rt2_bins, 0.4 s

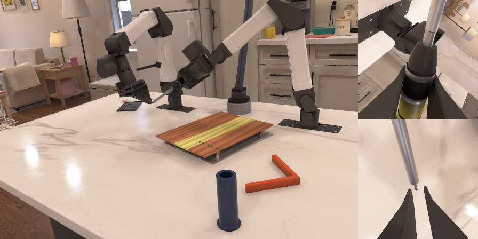R 293 -232 107, -9 29 -95, 44 87 22, 16. L 159 -177 151, -50 -79 -35, 18 -49 86, 32. Camera 1110 585 411, -73 -60 -32, -61 79 -10

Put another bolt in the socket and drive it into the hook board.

0 136 125 131 128 126 128 203 126 136 132 130 135 134 165
